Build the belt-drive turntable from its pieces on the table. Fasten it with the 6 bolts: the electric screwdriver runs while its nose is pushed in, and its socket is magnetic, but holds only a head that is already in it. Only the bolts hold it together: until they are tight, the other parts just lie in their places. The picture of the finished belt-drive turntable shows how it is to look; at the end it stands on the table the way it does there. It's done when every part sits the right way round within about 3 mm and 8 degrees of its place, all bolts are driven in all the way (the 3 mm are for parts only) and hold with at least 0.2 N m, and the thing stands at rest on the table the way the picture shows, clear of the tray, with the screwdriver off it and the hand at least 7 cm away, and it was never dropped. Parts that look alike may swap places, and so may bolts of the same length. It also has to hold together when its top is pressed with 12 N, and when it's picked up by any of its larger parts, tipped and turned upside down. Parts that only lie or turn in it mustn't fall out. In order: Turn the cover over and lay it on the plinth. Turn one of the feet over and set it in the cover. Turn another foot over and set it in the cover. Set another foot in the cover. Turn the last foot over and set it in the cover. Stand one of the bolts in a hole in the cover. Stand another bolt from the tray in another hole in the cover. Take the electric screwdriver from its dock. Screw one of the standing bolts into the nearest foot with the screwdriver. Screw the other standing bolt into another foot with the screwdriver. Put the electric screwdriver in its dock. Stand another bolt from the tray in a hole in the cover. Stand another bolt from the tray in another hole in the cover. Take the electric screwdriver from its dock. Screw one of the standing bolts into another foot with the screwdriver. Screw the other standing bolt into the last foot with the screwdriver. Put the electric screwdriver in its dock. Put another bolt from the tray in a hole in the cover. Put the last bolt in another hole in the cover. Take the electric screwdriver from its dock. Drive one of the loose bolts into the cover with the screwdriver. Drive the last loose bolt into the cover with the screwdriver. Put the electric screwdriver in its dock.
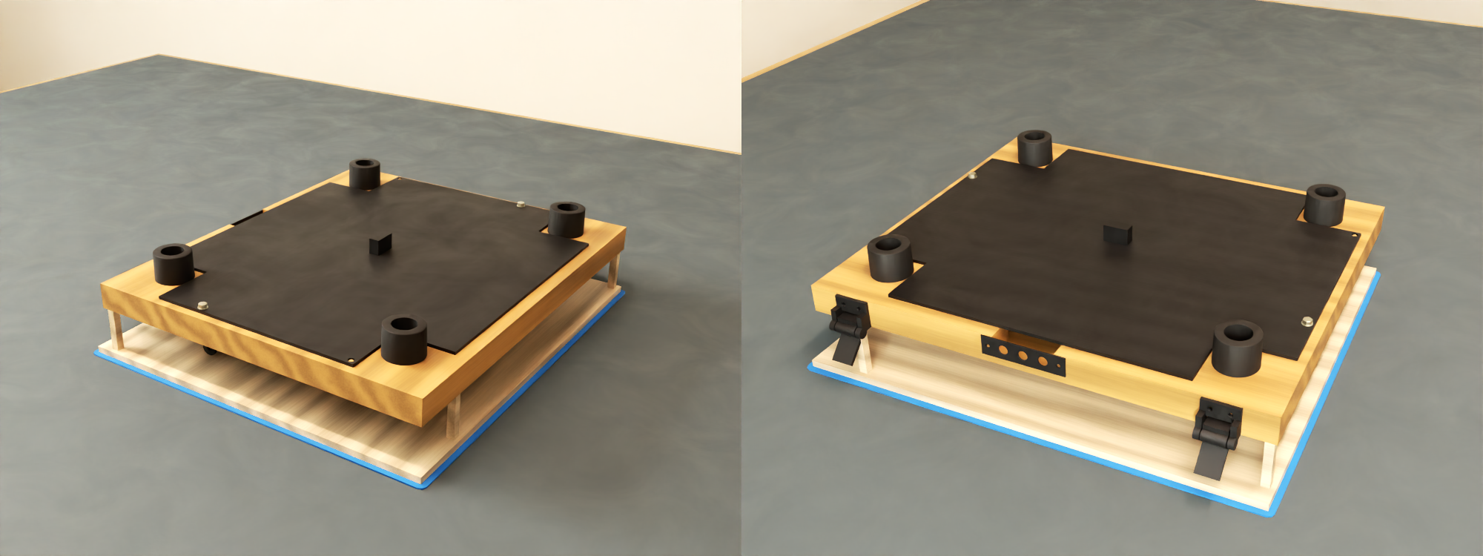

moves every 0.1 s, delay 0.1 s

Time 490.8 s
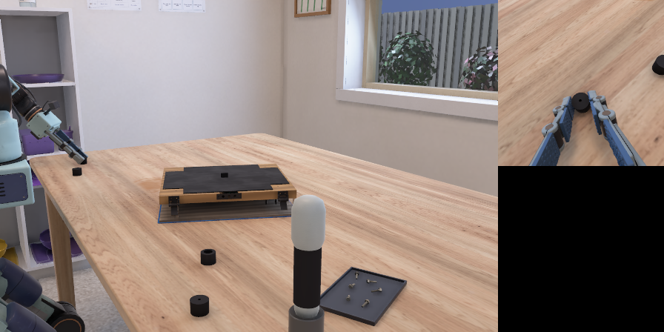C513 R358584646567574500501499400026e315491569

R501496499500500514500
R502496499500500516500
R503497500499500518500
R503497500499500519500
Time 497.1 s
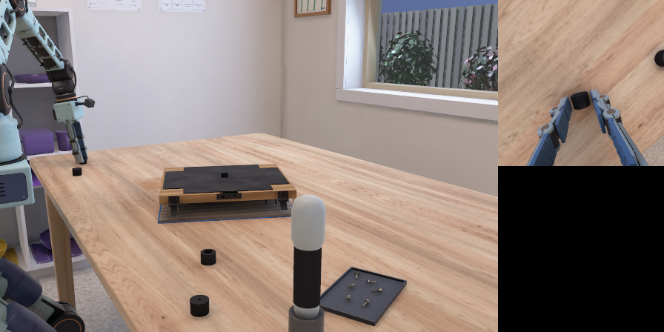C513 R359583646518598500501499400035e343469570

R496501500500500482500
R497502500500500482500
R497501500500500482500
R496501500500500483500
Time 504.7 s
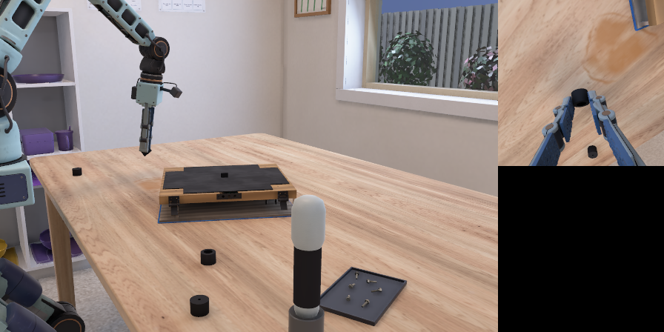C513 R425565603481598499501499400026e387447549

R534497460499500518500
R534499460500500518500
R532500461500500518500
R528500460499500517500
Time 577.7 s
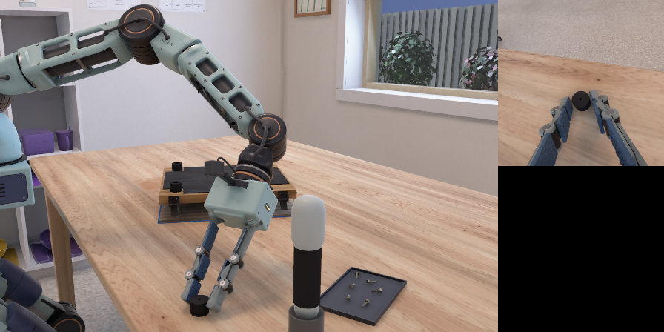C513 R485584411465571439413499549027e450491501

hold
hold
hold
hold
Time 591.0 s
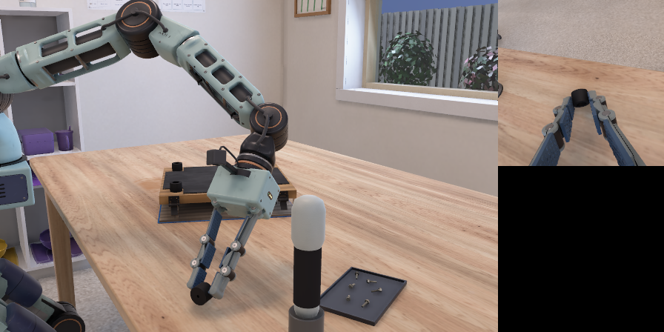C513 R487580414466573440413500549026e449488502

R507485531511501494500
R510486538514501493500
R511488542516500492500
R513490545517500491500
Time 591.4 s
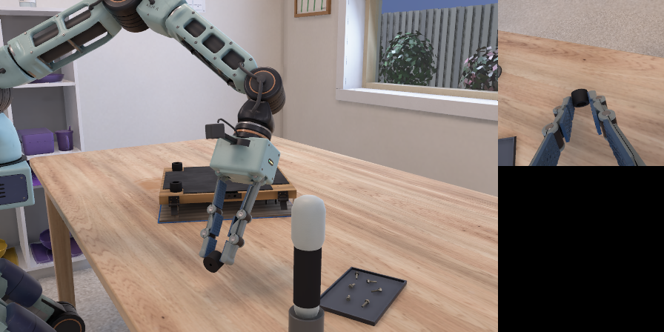C513 R490573429474585454413500549026e443475503

R514491546517500490500
R514492546517500491500
R514493545517501491500
R515494545518501491500
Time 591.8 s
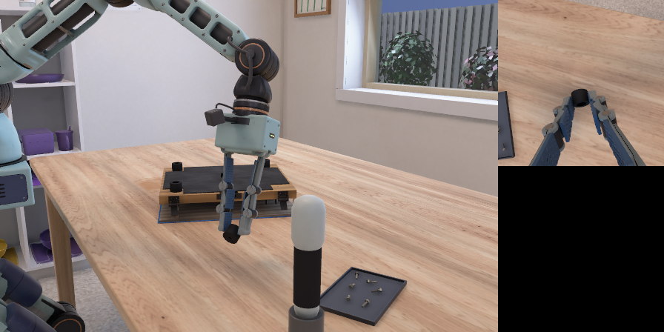C513 R496569449487596477413500549026e436463501

R514494544518500490500
R512493542517500490500
R511493542517500490500
R512494543517500491500
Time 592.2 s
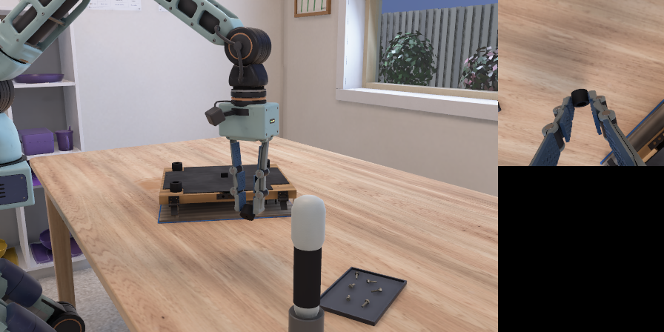C513 R502566468502600502413500549026e430456497

R512496545517500491500
R511498545517500490500e491492484
R511498544518500490500
R513497543518500490500
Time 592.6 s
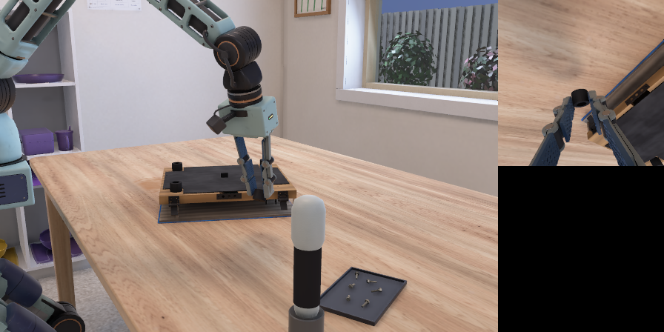C513 R507565488515595527413500549026e425452492

R513498543517500491500
R512498542516500491500
R511499539515500491500
R510500535514500492500
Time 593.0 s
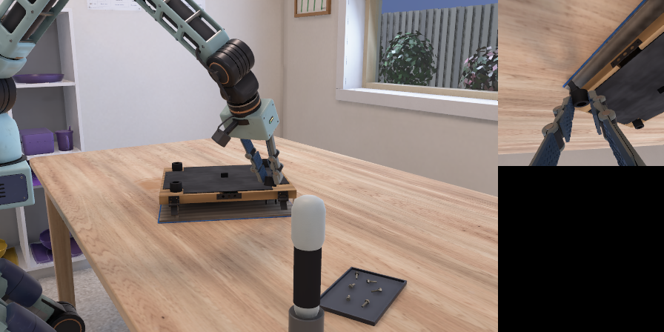C513 R512563506528583549413500549026e424451486

R508502528511500494500
R507505522509500495500
R505509515506500497500
R503511508503500498500
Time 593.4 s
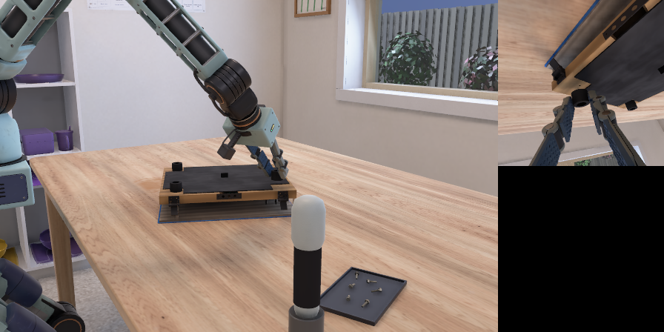C513 R516565518534572561413500549026e426455481

R501508503
hold
hold
hold
hold
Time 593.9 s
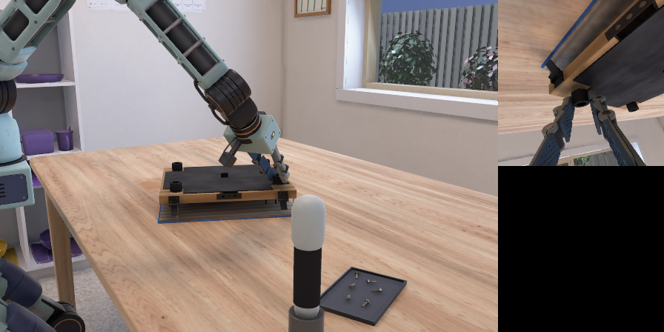C513 R516567519535571562413501549026e428457479

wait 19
R500501500
R500503500
R500504499
R499503499
R499502500
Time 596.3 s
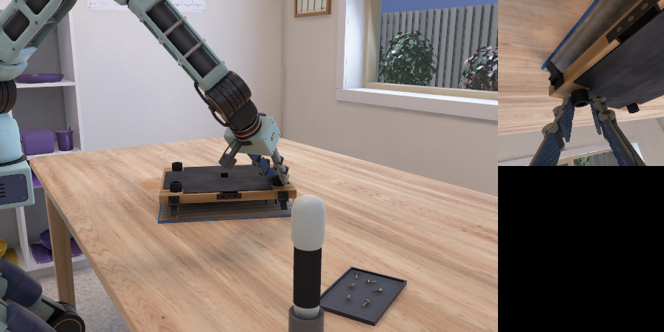C513 R516568519535571562413501549026e429457479

R500502500
hold
R500501500
R500502500
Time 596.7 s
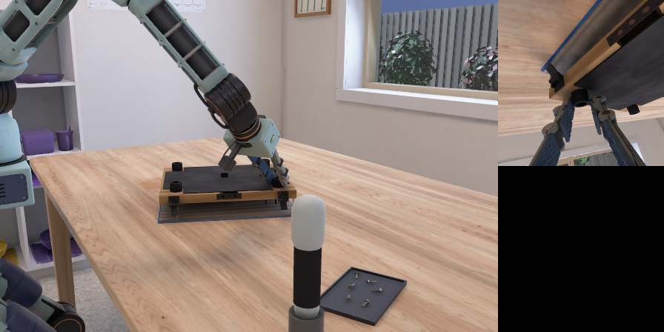C513 R516569519535570562413500549026e429458479

hold
R500500500
hold
hold
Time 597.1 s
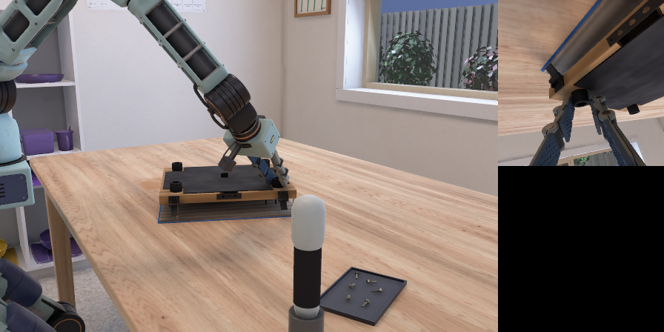C513 R516569519535570562413500549026e429458479

hold
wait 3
R500500500500500500515
R500500500500500500513
hold
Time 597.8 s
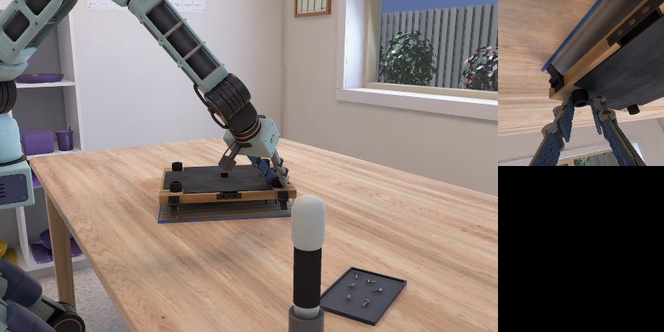C513 R516569519535571562413501549032e429458479

hold
hold
hold
hold
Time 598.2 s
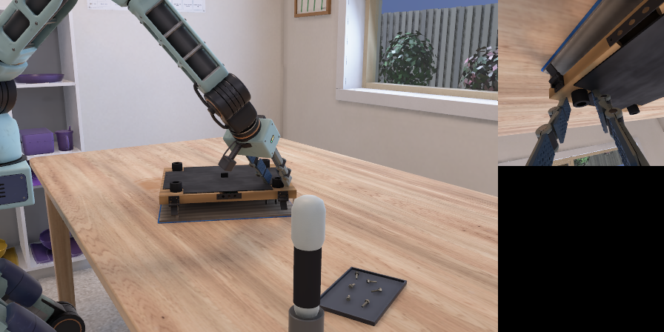C513 R516569519535571562413501549039e429458479

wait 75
R500494499
R500486499499500501500
R500484500496500503500
R500487501492500505500
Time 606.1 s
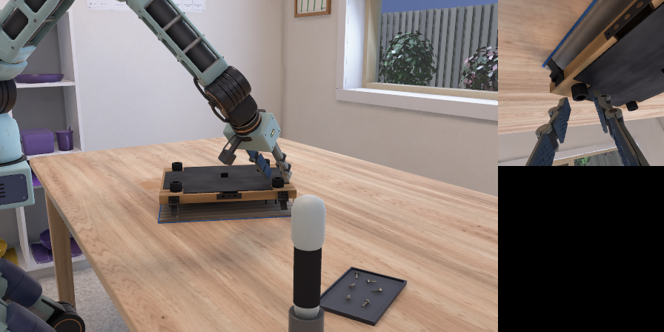C513 R516565518534572561413500549039e428456480

R500491501489500506500
R500493500487500507500
R500495499486500509500
R500495500484500509500
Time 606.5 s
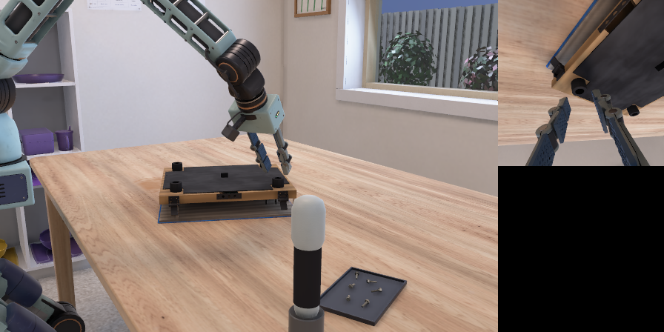C513 R516561518527584548413500549039e426452491

R500496500483500509500
R499496499483500509500
R499497499484500510500
R499499499485500509500
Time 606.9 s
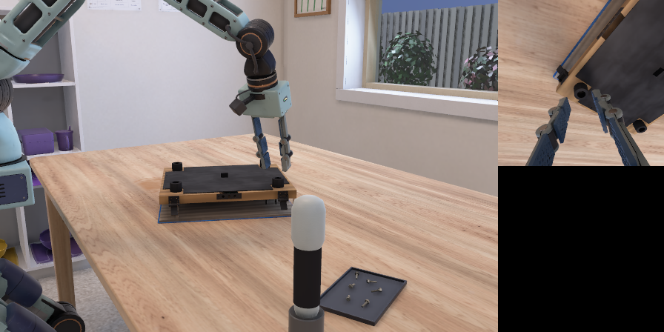C513 R516559518514596525413500549039e427453504

R499499499486500507500
R499498499488500506500
R499498500491500506500
R500499499493500504500
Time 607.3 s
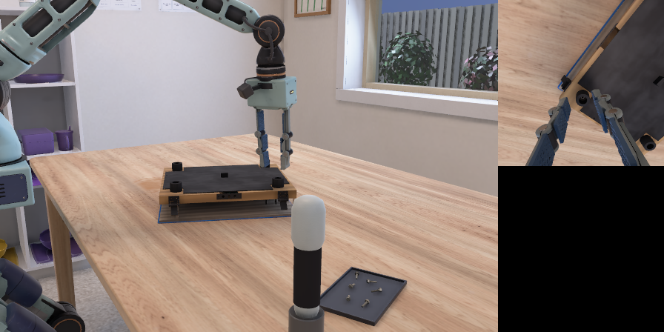C513 R516558518504600506413500549039e430458514

R500499499495500502500
hold
hold
hold
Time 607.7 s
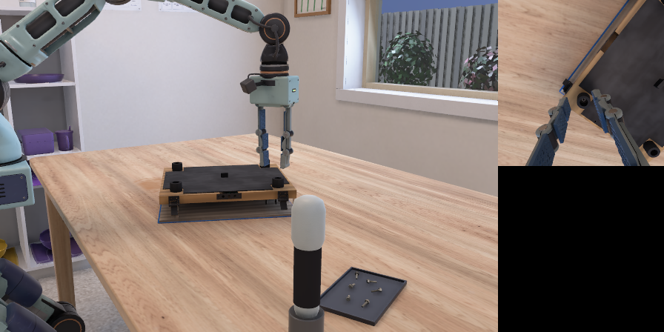C513 R516558518501600501413500549039e431461517

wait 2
B500499500
B501496500
B502492500
B502487500
B503483500
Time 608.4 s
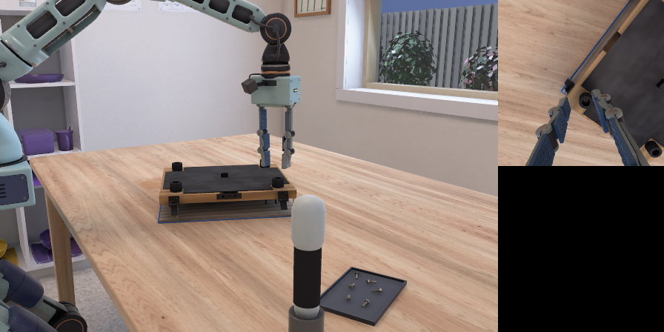C513 R517558516501600501413500549039e432461516

B504479500
B504475500
B504472500
B505469500
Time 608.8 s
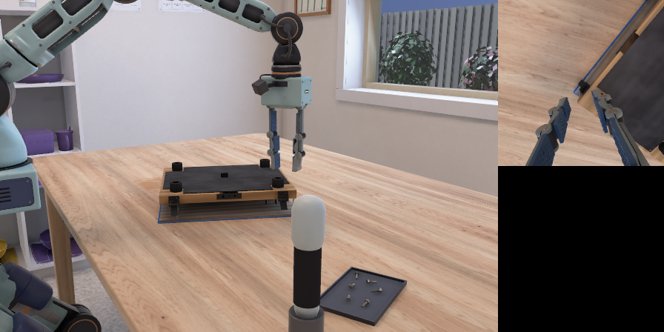C513 R523558510501600501413500549039e438461509

B506467500
B506466500
B507464500
B507463500
